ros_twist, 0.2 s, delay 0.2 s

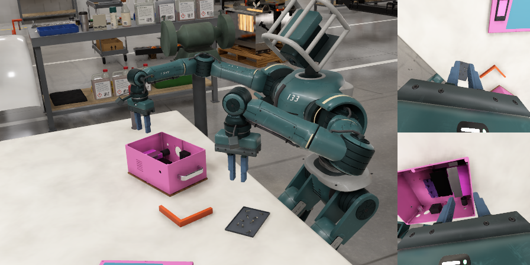R 568 -329 179, -2 -1 -100, 49 -87 0, 43. L 419 341 266, 0 -1 -100, 77 -64 1, 20. Base. Camera 790 1361 833, -24 -90 -38, -96 27 -5

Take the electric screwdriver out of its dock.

right_twist: {linear: {x: 0.000, y: 0.000, z: 0.000}, angular: {x: 0.00, y: 0.00, z: 0.00}}
right_gripper: {position: 0.043}
left_twist: {linear: {x: 0.000, y: 0.000, z: 0.000}, angular: {x: 0.00, y: 0.00, z: 0.00}}
left_gripper: {position: 0.020}
cmd_vel: {linear: {x: -0.021, y: -0.157}, angular: {z: 0.14}}
